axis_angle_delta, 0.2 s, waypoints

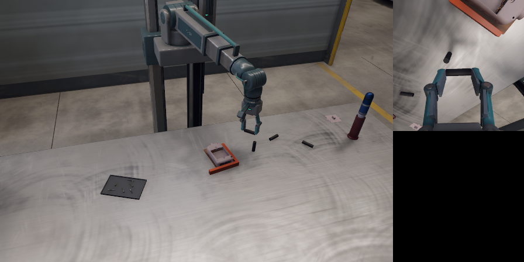R 640 164 103, 4 4 -100, -73 -68 -6, 48. Base. Camera 1572 -325 888, -76 21 -62, 26 97 1

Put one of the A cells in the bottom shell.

position: 1.8 -5.7 0.3; rotation: 0.01 -0.05 -1.00 11.5; gripper: 3.9
base: 0.0 0.0 0.0
